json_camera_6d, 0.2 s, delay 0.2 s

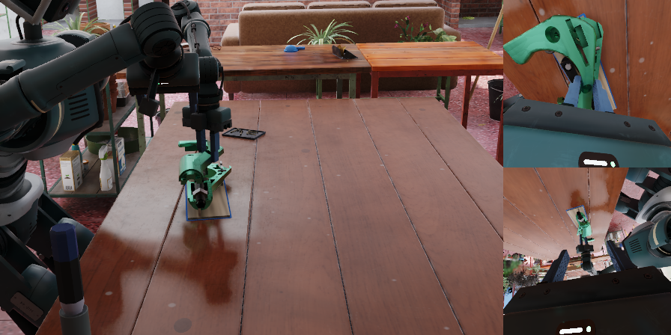R -141 -106 1109, -3 43 90, -100 5 -6, 70. L -103 -28 1564, 3 94 34, 87 15 -48, 24. Base. Camera 591, -2 -94 -34
{"right": {"position": [-0.141, -0.106, 1.109], "rotation": [0.065, 0.902, -0.428, -0.997, 0.046, -0.055], "gripper": 0.070}, "left": {"position": [-0.103, -0.028, 1.564], "rotation": [0.499, -0.306, 0.811, 0.866, 0.149, -0.477], "gripper": 0.024}, "base": [0.000, 0.000, 0.000]}

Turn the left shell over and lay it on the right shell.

{"right": {"position": [-0.141, -0.107, 1.109], "rotation": [0.063, 0.901, -0.429, -0.998, 0.045, -0.053], "gripper": 0.070}, "left": {"position": [-0.087, -0.013, 1.569], "rotation": [0.498, -0.307, 0.811, 0.867, 0.148, -0.476], "gripper": 0.000}, "base": [0.000, 0.000, 0.000]}
